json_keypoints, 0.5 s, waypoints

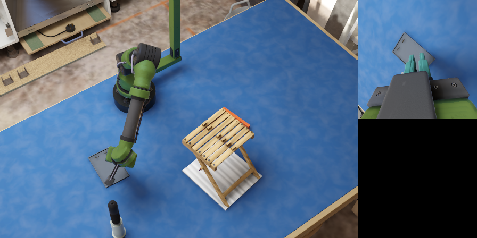R 266 -219 89, -47 13 -87, 67 70 -26, 12. Camera 1139 -574 1605, -48 33 -81, 57 82 0
{"arm": {"points": [322.8, -234.2, 194.0, 255.1, -230.3, 93.6, 276.5, -207.9, 85.2]}}

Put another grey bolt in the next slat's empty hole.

{"arm": {"points": [289.2, -272.7, 181.5, 259.4, -248.1, 66.8, 291.1, -243.8, 64.0]}}
